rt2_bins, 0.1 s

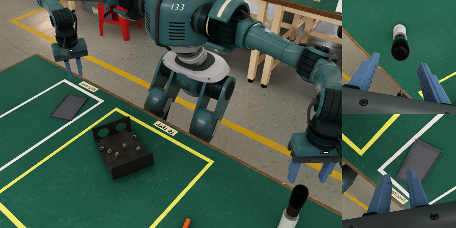R 387 -198 196, 0 -1 -100, 86 -50 0, 24. L 394 637 256, 0 0 -100, 63 -77 0, 60. Base. Camera 961 697 867, -59 -47 -65, -62 79 -1

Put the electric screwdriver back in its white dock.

1 128 128 128 128 128 128 200 128 128 128 128 128 128 115 128 128 128
